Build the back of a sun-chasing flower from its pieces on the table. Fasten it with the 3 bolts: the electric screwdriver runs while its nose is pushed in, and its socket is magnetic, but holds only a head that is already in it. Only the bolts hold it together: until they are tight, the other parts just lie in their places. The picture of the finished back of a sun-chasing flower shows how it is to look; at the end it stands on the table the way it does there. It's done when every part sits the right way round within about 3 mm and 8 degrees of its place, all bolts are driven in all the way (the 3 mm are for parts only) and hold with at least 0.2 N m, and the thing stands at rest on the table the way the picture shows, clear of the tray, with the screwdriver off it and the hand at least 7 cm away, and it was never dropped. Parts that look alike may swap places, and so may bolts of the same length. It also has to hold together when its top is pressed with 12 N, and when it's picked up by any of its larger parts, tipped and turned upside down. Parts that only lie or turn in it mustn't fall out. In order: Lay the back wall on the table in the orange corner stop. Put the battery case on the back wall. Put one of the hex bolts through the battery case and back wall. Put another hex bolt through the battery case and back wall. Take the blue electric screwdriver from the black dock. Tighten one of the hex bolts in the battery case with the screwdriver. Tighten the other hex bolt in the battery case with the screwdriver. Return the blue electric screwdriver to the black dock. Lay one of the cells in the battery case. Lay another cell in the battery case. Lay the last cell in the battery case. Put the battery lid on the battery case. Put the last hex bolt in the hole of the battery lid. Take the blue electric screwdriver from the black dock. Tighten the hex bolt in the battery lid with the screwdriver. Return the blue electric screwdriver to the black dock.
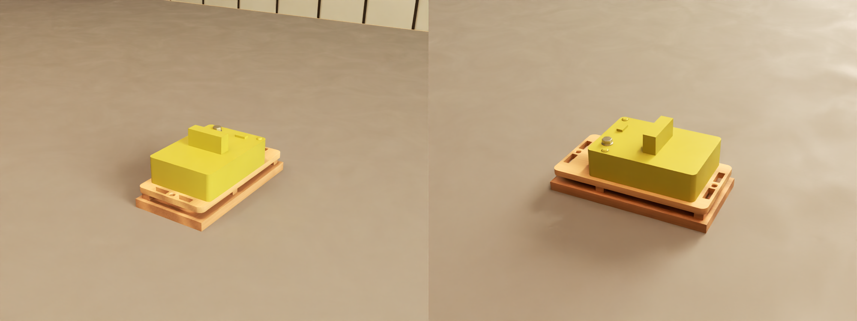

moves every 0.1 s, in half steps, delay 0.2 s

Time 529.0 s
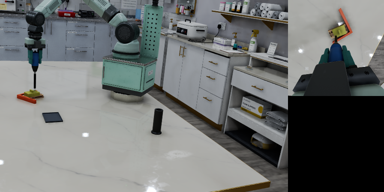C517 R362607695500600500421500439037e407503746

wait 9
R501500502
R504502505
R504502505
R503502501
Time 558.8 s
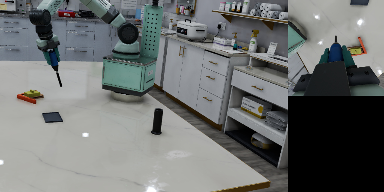C517 R400595662522594526425533442037e411501715

R597476456495498504500
R594478460495498504500
R597478458493500503500
R596480459493500505500
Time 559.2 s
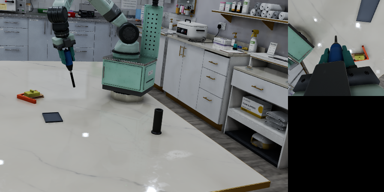C517 R420590653518596522425528440037e418494711

R595484457495500504500
R595486457495500504500e533486465
R600484455493500505500
R599480457493500505500
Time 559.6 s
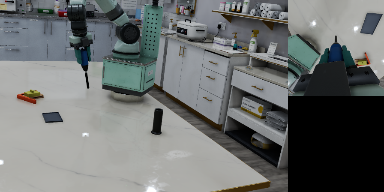C517 R438587645516597518424524440037e425489706

R597478456494500502500
R592480456494500502500
R597482456493498505500e540496460
R599486462493498505500
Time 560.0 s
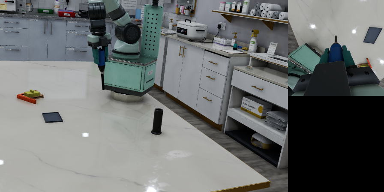C517 R462583635512598514423518438037e436486696

R599490462495500504500
R595488457495500504500
R594486455493500505500
R596486459493500505500
